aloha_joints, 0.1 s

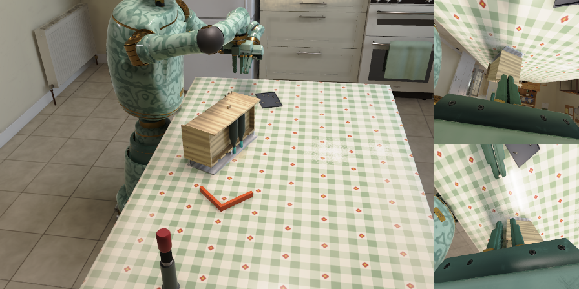R joints 117 23 -96 110 -107 103 -31, 424 -53 996, -1 0 -100, 100 -9 -1, 16. L joints 48 33 -34 114 119 -93 -11, 442 49 950, -7 -82 -57, 100 -9 0, 2. Torso joints 261. Base. Camera 699 -1741 1723, -18 82 -54, 98 19 -4
[0.840, 0.579, -0.599, 1.992, 2.080, -1.627, -0.199, 0.02, 2.051, 0.402, -1.679, 1.921, -1.873, 1.800, -0.548, 0.15, 0.261, 0.000, 0.000, 0.000]

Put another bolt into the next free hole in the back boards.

[0.858, 0.557, -0.620, 1.998, 2.057, -1.618, -0.168, 0.00, 2.049, 0.270, -1.664, 1.796, -1.864, 1.802, -0.539, 0.15, 0.261, 0.000, 0.000, 0.000]
